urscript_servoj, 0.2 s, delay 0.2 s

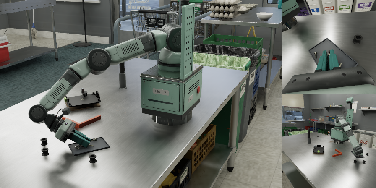R joints -47 96 26 36 4 99 34, 189 421 21, -79 -31 -53, -37 93 0, 11. Camera -629 1469 713, 44 -83 -35, -88 -47 -2
servoj([-0.8220, 1.6721, 0.4566, 0.6245, 0.0683, 1.7352, 0.6017])
rq_move(225)

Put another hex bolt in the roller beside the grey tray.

servoj([-0.8224, 1.6756, 0.4565, 0.6239, 0.0680, 1.7330, 0.6005])
rq_move(235)
